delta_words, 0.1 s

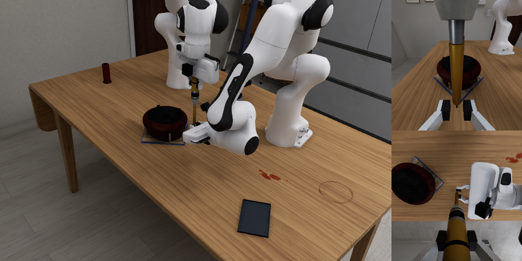R 14 549 1193, -2 100 -2, 66 0 -75, 29. L 21 721 1184, -65 19 74, 75 0 66, 18. Camera 859, 1 53 85, 100 -3 0

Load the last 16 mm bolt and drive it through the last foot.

R left 12 up 3 away 16 close 29 L right 8 up 2 near 10 tipaway 0
